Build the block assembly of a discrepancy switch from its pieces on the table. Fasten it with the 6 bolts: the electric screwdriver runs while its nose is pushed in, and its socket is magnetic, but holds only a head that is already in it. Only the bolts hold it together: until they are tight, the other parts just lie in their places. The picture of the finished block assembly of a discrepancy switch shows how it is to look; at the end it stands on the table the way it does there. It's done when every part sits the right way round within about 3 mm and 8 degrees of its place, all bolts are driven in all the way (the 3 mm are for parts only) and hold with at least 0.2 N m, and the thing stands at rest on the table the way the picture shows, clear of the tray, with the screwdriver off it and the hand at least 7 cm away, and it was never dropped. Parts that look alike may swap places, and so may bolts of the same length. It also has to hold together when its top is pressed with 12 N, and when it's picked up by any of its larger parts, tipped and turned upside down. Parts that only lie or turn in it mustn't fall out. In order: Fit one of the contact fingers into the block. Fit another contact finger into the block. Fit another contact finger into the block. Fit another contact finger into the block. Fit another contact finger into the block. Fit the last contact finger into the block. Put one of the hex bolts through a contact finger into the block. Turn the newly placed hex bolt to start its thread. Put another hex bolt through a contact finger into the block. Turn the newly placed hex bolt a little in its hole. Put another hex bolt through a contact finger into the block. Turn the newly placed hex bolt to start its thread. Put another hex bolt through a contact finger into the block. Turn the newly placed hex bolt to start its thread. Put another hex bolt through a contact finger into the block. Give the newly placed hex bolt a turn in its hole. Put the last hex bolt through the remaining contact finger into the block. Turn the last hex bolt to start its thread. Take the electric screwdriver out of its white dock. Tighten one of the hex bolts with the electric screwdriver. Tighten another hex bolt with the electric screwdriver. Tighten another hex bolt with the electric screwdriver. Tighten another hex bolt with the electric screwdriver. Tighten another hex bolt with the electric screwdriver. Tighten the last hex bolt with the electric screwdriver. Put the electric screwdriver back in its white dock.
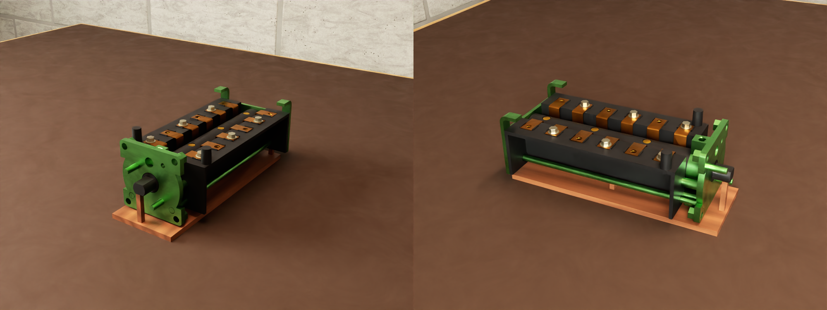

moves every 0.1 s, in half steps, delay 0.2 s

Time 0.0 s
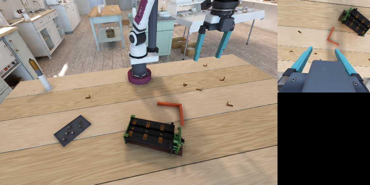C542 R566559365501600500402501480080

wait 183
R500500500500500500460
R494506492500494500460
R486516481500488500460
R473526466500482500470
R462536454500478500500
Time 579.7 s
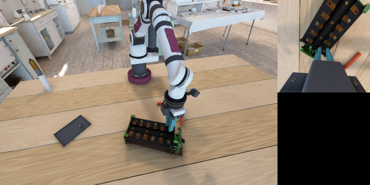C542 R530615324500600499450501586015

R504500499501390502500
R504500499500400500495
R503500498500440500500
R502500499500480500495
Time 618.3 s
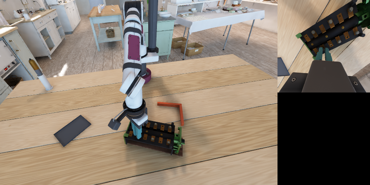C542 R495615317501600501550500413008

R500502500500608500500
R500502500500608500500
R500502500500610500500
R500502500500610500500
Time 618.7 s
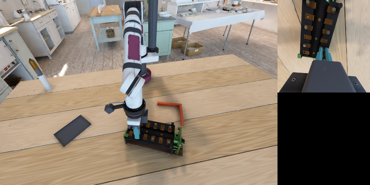C542 R496615318501600500469500405008

R500502500500610500500
R500502500500608500500
R500502500500608500500
R499502498499610498500
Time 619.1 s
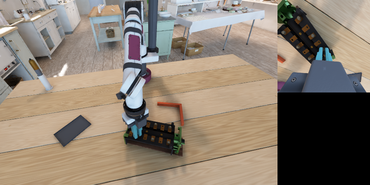C542 R497615317501600499409500460008

R499502498499610498500
R499502498500610500500
R499502498500608500500
R500502500498608501500
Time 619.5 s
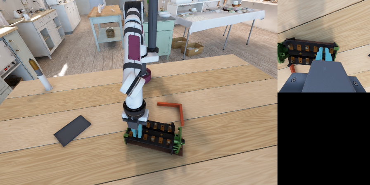C542 R497615317500600499409501541008

R500502500498610501500
R500502500499610498500
R500502500499610498500
R500502500500610500500
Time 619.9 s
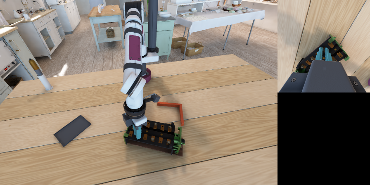C542 R497615315499600499480500598008

R500502500500608500500
R500502500498608501500
R500502500498610501500
R500502500499610498500
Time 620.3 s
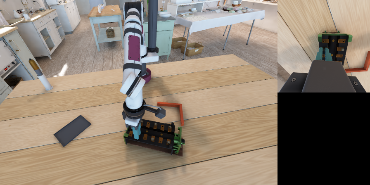C542 R496615315499600500550500586008

R500502500499610498500
R500502500500610500500
R500500500500592500500
R500498500500548500500
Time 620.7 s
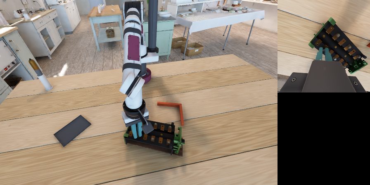C542 R495615315500600500598500520008

R500496500500514500500
R500496500500502500504
hold
hold
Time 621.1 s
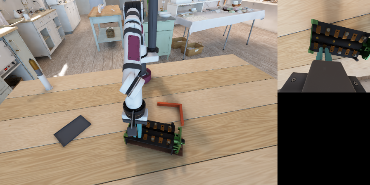C542 R495615316500600501599500487007

hold
hold
hold
hold
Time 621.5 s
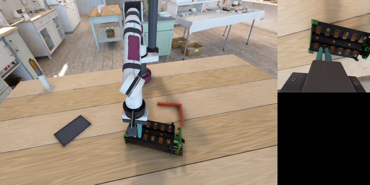C542 R495615316500600501599500487007

hold
hold
hold
hold
